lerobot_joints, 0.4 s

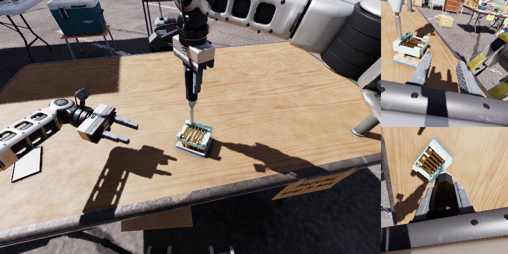R joints 95 8 -88 66 -86 94 -65, 512 -7 227, 0 0 -100, 83 55 0, 33. L joints 39 47 -49 71 139 -89 79, 418 178 126, -26 -95 -18, -96 27 -1, 45. Torso joints 388. Base. Head 0 49. Camera 117 0 498, 66 0 -75, 0 -100 0
{"right_j1.pos": 95.5, "right_j2.pos": 7.5, "right_j3.pos": -88.2, "right_j4.pos": 66.1, "right_j5.pos": -86.3, "right_j6.pos": 94.5, "right_j7.pos": -64.9, "right_grip.pos": 30, "left_j1.pos": 39.3, "left_j2.pos": 47.0, "left_j3.pos": -48.6, "left_j4.pos": 71.2, "left_j5.pos": 139.4, "left_j6.pos": -88.8, "left_j7.pos": 79.2, "left_grip.pos": 41, "t1.pos": 388.4, "forward.pos": 0.0, "left.pos": 0.0, "turn_left.pos": 0.0, "pan.pos": -0.1, "tilt.pos": 49.0}

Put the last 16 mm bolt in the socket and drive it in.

{"right_j1.pos": 95.0, "right_j2.pos": 7.7, "right_j3.pos": -88.3, "right_j4.pos": 66.3, "right_j5.pos": -86.5, "right_j6.pos": 93.9, "right_j7.pos": -64.9, "right_grip.pos": 0, "left_j1.pos": 39.3, "left_j2.pos": 46.9, "left_j3.pos": -48.7, "left_j4.pos": 71.1, "left_j5.pos": 139.4, "left_j6.pos": -88.9, "left_j7.pos": 79.2, "left_grip.pos": 41, "t1.pos": 388.2, "forward.pos": 0.0, "left.pos": 0.0, "turn_left.pos": 0.0, "pan.pos": -0.2, "tilt.pos": 49.0}
